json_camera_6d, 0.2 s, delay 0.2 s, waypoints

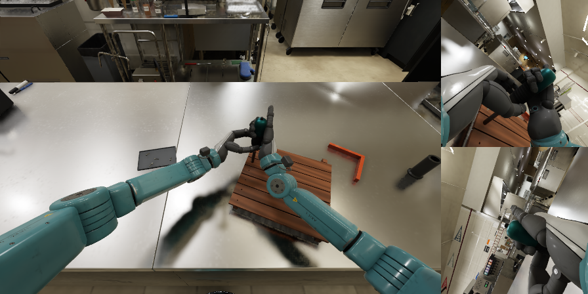R 76 -86 572, -78 -62 1, 50 -62 61, 0, tips 66 96 78, 20 29 82, 5 25 66. L 115 -17 609, 99 2 -11, -9 74 -67, 33, tips 15 -22 124, 22 -71 125, 5 -70 125. Base. Head 0 48. Camera 590, 0 -67 -74
{"right": {"position": [0.076, -0.086, 0.572], "rotation": [0.370, -0.480, -0.795, 0.497, -0.621, 0.606], "gripper": 0.000, "thumb": [0.066, 0.096, 0.078], "index": [0.020, 0.029, 0.082], "middle": [0.005, 0.025, 0.066]}, "left": {"position": [0.115, -0.017, 0.609], "rotation": [-0.070, -0.674, -0.735, -0.087, 0.738, -0.669], "gripper": 0.033, "thumb": [0.015, -0.022, 0.124], "index": [0.022, -0.071, 0.125], "middle": [0.005, -0.070, 0.125]}, "base": [0.000, 0.000, 0.000], "head": [-0.001, 0.839]}

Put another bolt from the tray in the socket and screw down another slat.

{"right": {"position": [0.074, -0.086, 0.569], "rotation": [0.374, -0.496, -0.784, 0.455, -0.638, 0.621], "gripper": 0.000, "thumb": [0.065, 0.096, 0.080], "index": [0.021, 0.030, 0.070], "middle": [0.005, 0.029, 0.061]}, "left": {"position": [0.096, -0.017, 0.610], "rotation": [-0.071, -0.673, -0.736, -0.086, 0.740, -0.668], "gripper": 0.058, "thumb": [0.016, -0.010, 0.124], "index": [0.022, -0.083, 0.125], "middle": [0.005, -0.083, 0.125]}, "base": [0.000, 0.001, 0.000], "head": [-0.001, 0.838]}
